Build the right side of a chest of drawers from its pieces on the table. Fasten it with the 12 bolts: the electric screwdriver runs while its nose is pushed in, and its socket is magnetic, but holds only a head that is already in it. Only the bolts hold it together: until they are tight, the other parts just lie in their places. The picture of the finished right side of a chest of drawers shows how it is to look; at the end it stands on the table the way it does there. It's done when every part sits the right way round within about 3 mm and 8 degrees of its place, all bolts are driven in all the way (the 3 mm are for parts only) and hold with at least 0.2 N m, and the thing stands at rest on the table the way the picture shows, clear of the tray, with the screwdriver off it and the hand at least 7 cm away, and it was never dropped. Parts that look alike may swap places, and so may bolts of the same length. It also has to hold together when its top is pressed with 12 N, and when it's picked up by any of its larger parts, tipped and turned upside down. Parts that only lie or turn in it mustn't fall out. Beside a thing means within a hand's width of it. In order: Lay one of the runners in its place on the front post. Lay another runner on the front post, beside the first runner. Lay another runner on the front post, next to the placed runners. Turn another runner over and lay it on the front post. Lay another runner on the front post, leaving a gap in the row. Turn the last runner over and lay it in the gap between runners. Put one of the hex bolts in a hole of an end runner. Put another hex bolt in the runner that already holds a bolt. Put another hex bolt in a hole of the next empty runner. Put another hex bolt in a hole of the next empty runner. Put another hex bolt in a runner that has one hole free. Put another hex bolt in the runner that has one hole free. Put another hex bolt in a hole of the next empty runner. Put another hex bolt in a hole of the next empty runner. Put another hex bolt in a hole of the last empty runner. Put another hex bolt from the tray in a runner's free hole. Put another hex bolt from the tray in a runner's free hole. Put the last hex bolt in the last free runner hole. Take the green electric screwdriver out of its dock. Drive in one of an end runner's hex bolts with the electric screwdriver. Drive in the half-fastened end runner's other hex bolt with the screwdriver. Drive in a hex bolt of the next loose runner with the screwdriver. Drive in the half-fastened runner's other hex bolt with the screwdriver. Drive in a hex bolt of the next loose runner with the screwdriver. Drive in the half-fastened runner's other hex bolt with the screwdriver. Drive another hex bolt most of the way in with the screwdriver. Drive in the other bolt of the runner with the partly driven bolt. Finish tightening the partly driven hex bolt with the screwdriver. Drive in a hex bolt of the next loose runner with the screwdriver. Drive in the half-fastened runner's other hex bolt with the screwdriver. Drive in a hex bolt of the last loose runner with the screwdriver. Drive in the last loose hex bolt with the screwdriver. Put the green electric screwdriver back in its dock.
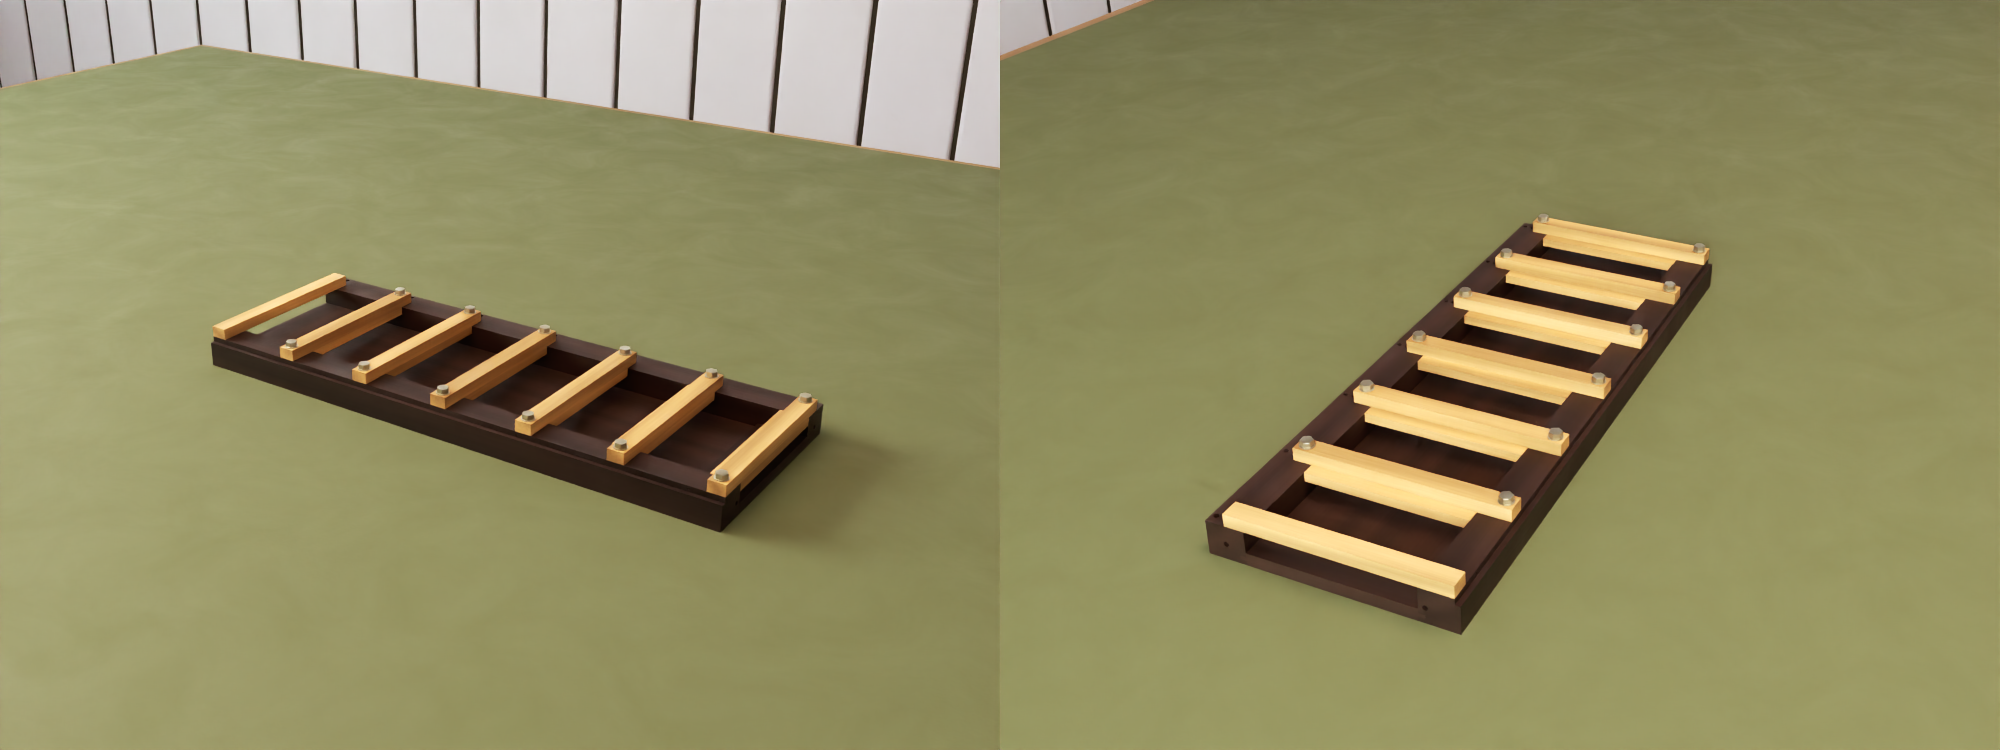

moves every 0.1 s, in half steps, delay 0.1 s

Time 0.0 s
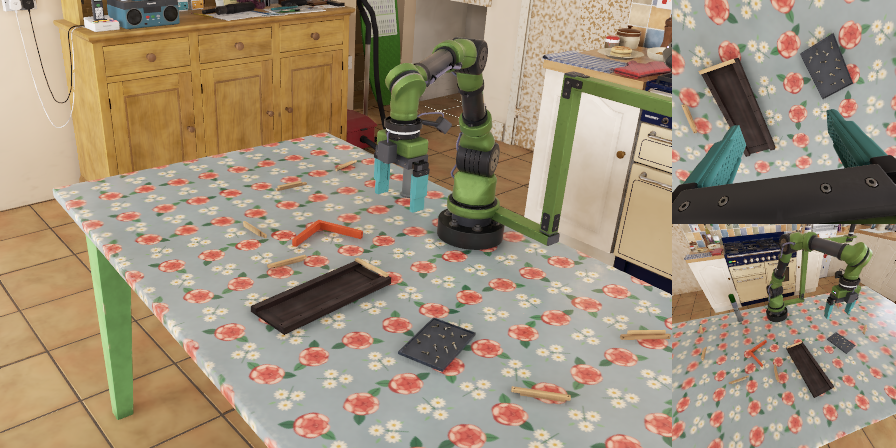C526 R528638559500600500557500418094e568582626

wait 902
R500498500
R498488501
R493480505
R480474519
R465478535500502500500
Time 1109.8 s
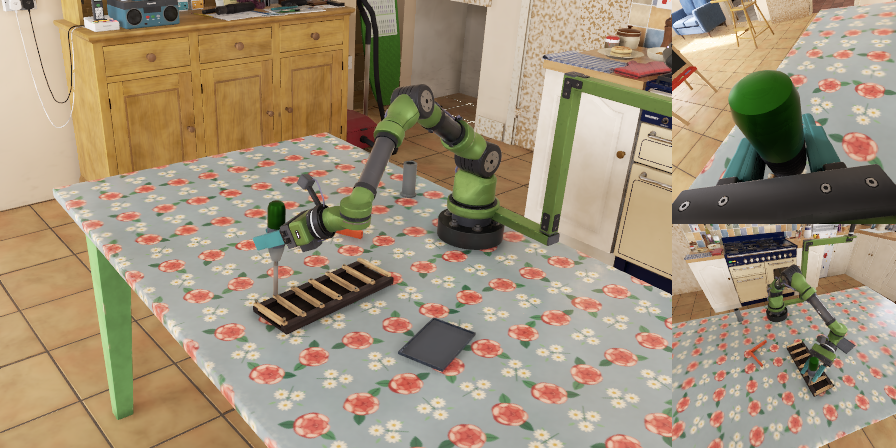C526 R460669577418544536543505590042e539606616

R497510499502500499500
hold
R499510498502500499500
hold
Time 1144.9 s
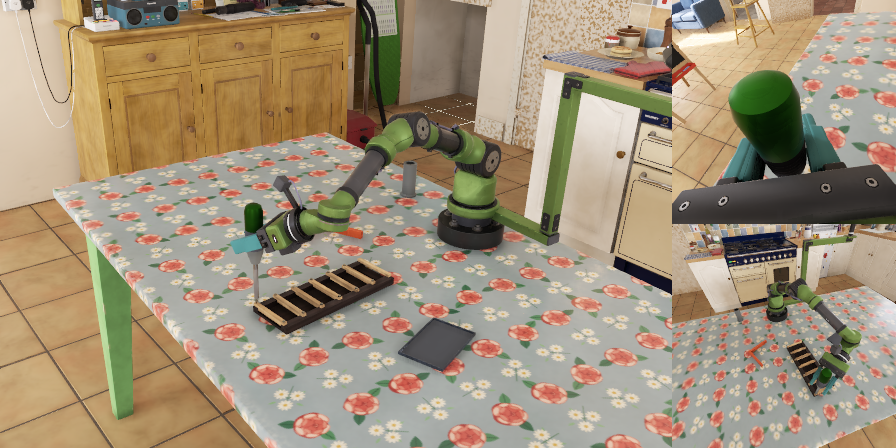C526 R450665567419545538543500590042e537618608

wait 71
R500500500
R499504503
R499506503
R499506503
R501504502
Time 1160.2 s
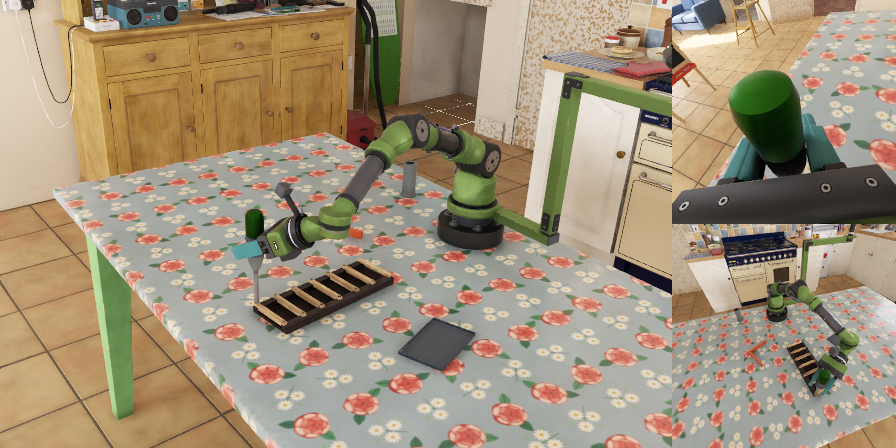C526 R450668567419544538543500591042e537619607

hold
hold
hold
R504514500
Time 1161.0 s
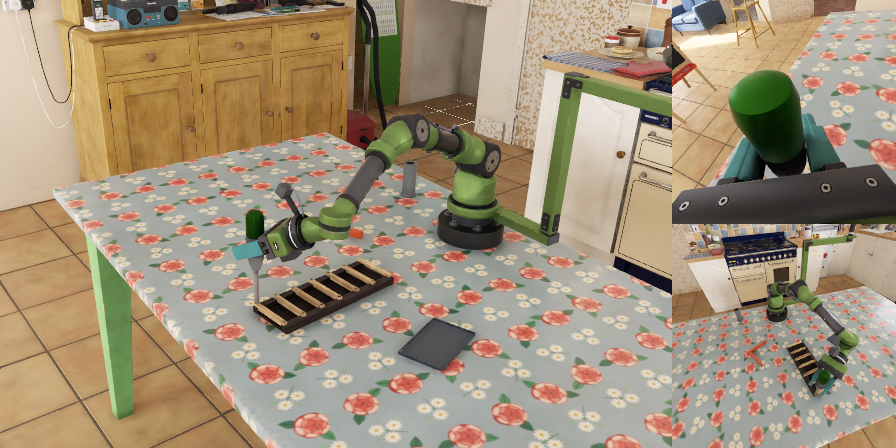C526 R450669567418544538542500591042e537619608

hold
hold
hold
hold
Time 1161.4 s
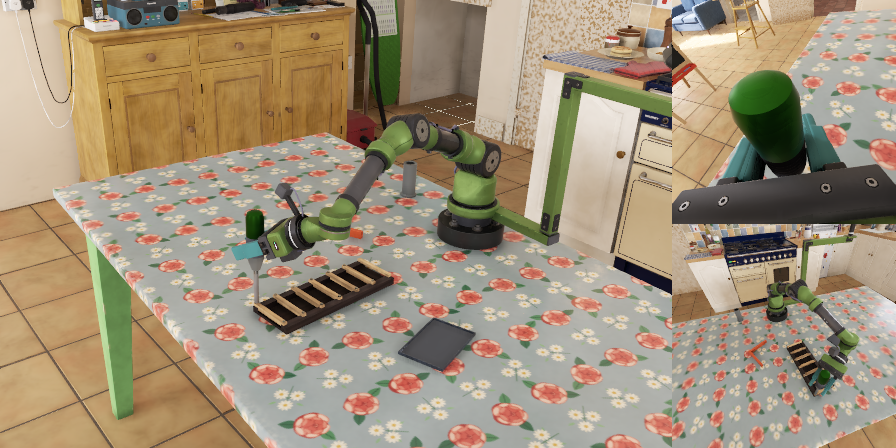C526 R450669567419544538543500591042e537619608

R504514498
hold
hold
hold
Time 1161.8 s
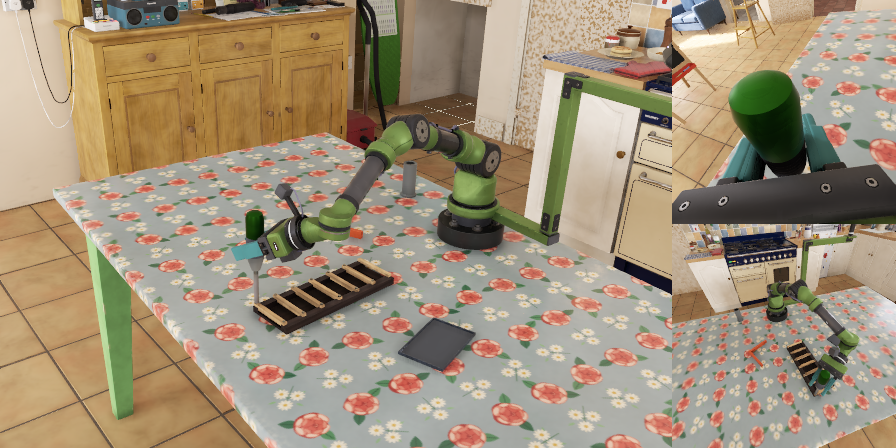C526 R450669567419544538543500590042e537619607

R504514498
hold
hold
hold
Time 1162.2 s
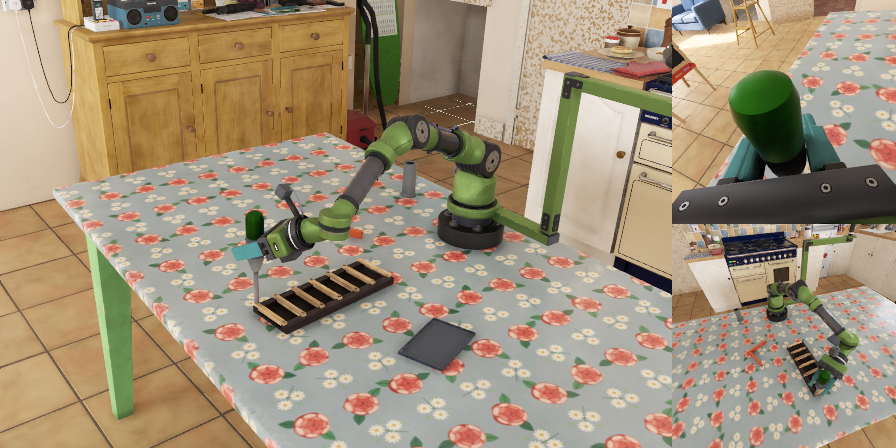C526 R450669567419544538543500590042e537620607

R504514500
hold
hold
hold
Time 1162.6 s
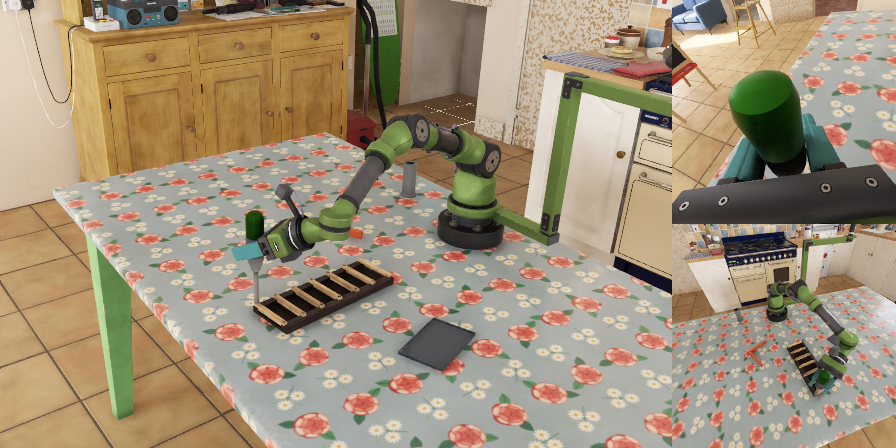C526 R450669567418544538542500591042e537619608

hold
hold
hold
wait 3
R502508499
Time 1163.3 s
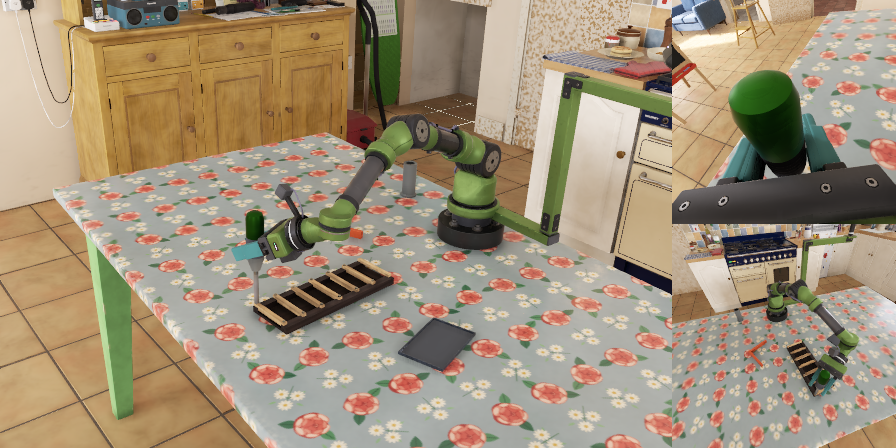C526 R450669567419544538542500591042e537619607

R498500501e493506505
R499498503
R499502503
hold
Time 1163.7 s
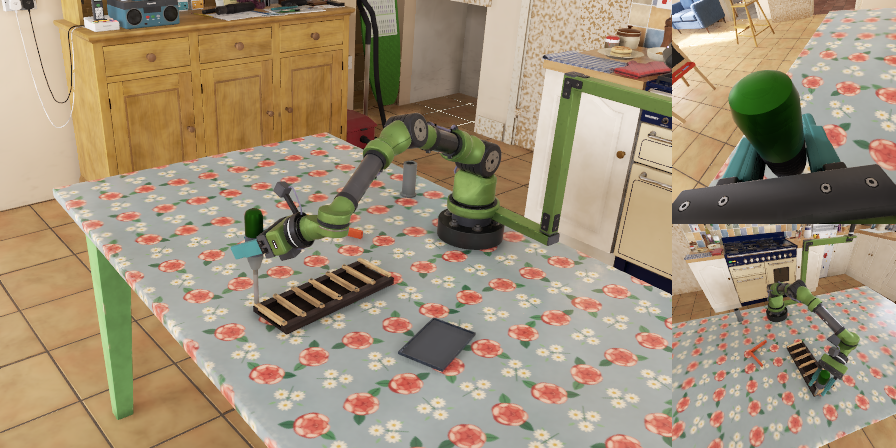C526 R450668567419545538543500590042e536619608

hold
hold
hold
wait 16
R501502502501500502500
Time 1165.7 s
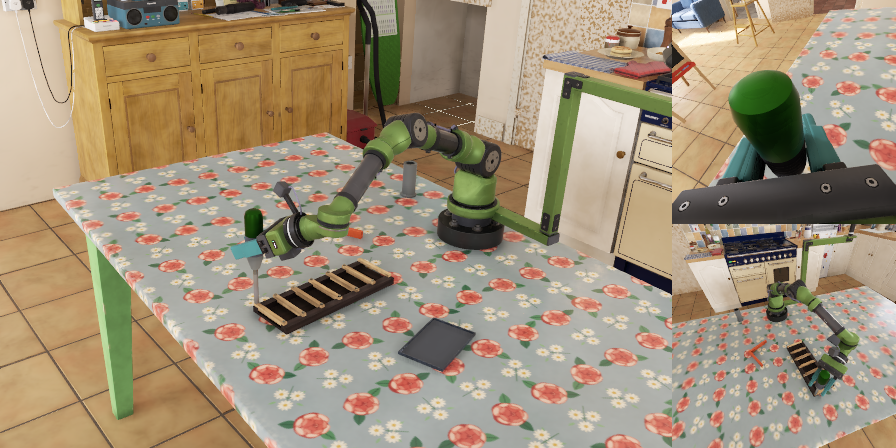C526 R450668567419545538543500590042e536619608

R505500502497500503500
R510500509493500509500
R519500514487500516500
R523500518483502520500
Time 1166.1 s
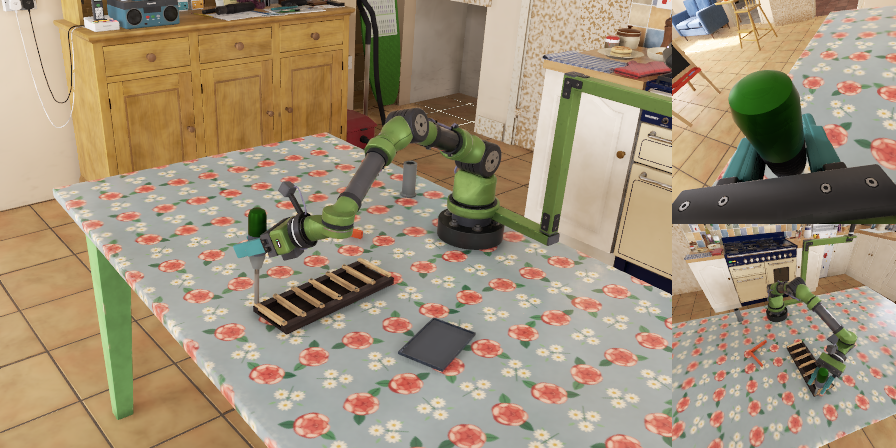C526 R451668568417542536542506591042e536617610

R526502521481502521500
R527504523479500522500
R527506523477500523500
R525508522478502520500
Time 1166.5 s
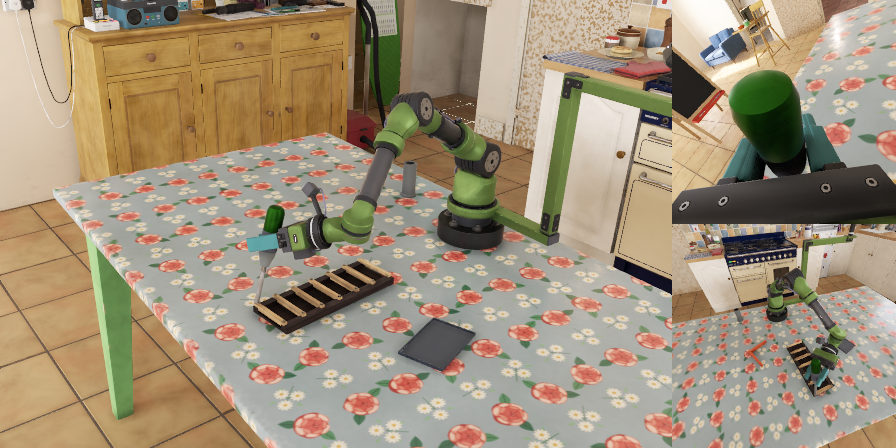C526 R457669573410531530539528588042e539609613

R524508520482502519500
R520506516485502515500
R513502510491500510500
R506494504495500504500
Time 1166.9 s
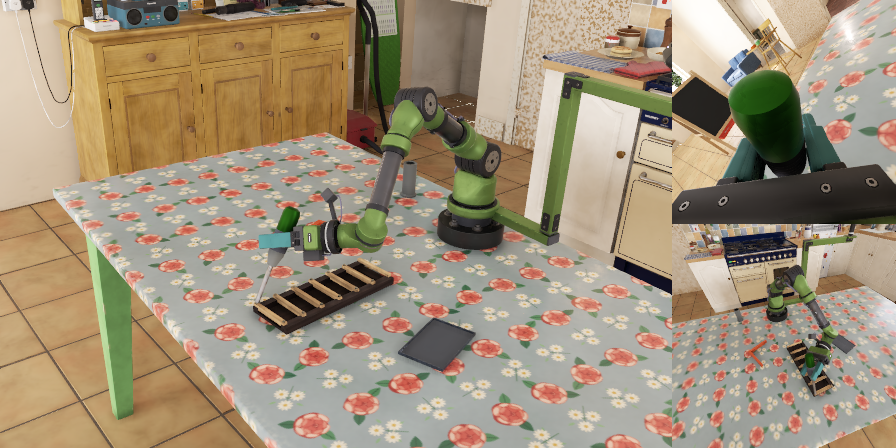C526 R462670577406522527534544583042e541606614

R501484502e498494510
R501484502
hold
R500496500
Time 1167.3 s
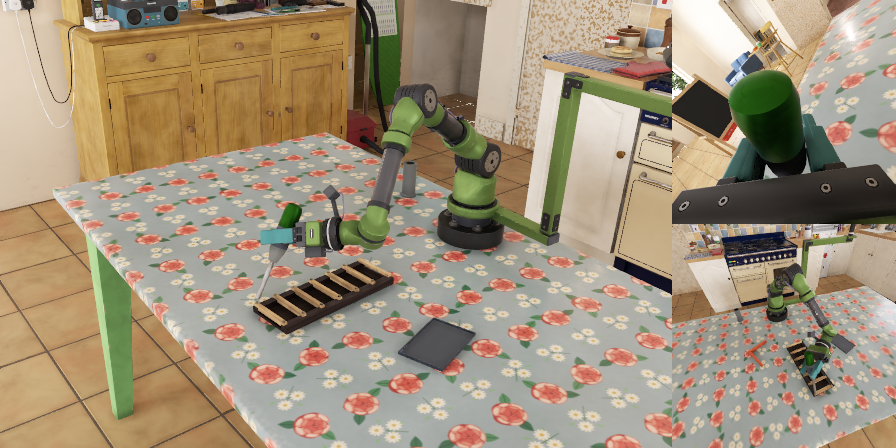C526 R462668578406521527534546582042e541605615

hold
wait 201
R500496500
R502488504500502500500
R505480513499504498500
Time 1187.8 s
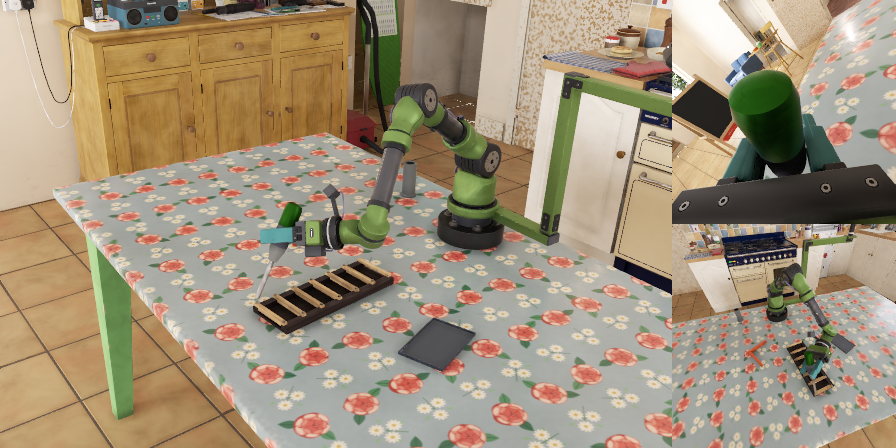C526 R462668578406521527534546582042e541605616

R513470529498510496500
R519462550498516496500
R527460573498524494500
R532464591496530491500
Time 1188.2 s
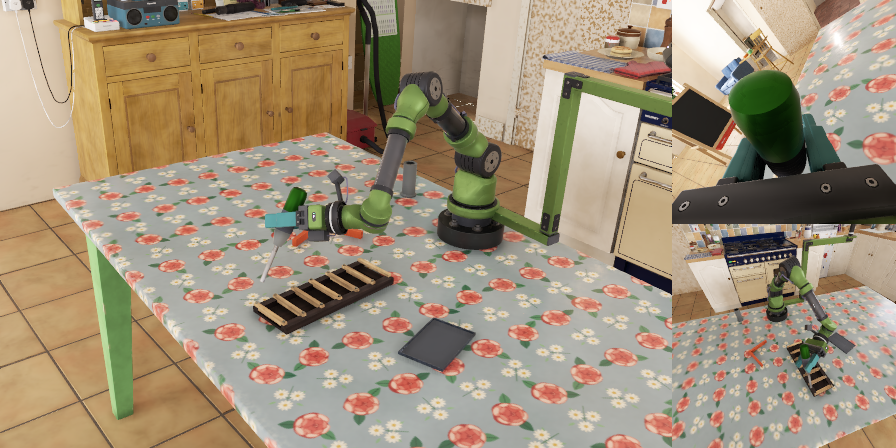C526 R465661586409524535542546579042e543599619

R538468599498532490500
R544472603498534490500e523462544
R547478604496536491500
R548480603496536491500
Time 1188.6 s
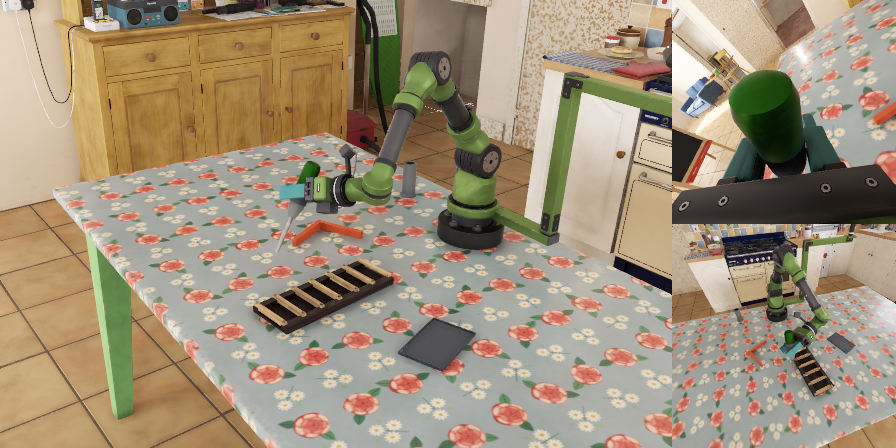C526 R473654607422531554562544565042e549590628

R549480601497534488500
R552480597497534488500
R554482596496536491500
R557482598496536491500
